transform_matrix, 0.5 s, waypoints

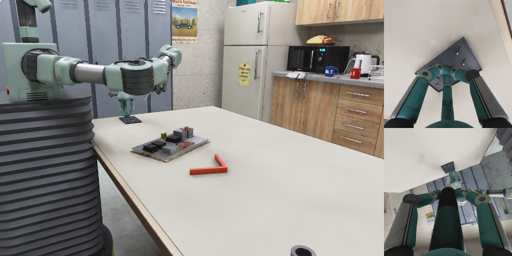R 487 -107 247, 2 82 -57, -64 45 63, 27, tips 0 -22 146, 19 12 146, -17 11 146. L 476 284 36, 0 0 -100, 14 99 0, 0, tips 0 4 145, 5 -1 145, -5 -5 146. Base. Camera -10 -1335 421, 48 83 -27, 87 -50 1
right matrix: -0.771 -0.636 0.017 0.487 -0.351 0.448 0.822 -0.107 -0.531 0.628 -0.569 0.247; gripper: 0.027; thumb: 0.000 -0.022 0.146; index: 0.019 0.012 0.146; middle: -0.017 0.011 0.146
left matrix: -0.990 0.143 0.004 0.476 0.143 0.990 0.003 0.284 -0.004 0.003 -1.000 0.036; gripper: 0.000; thumb: 0.000 0.004 0.145; index: 0.005 -0.001 0.145; middle: -0.005 -0.005 0.146
base: 0.000 0.000 0.000

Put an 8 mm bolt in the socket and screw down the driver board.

right matrix: -0.772 -0.636 0.017 0.487 -0.356 0.454 0.817 -0.106 -0.527 0.624 -0.577 0.248; gripper: 0.012; thumb: 0.000 0.008 0.128; index: -0.018 -0.011 0.113; middle: 0.016 -0.007 0.121
left matrix: -0.984 0.178 0.003 0.476 0.178 0.984 0.003 0.282 -0.003 0.003 -1.000 0.048; gripper: 0.047; thumb: 0.000 -0.025 0.123; index: -0.030 0.018 0.110; middle: 0.030 0.017 0.109
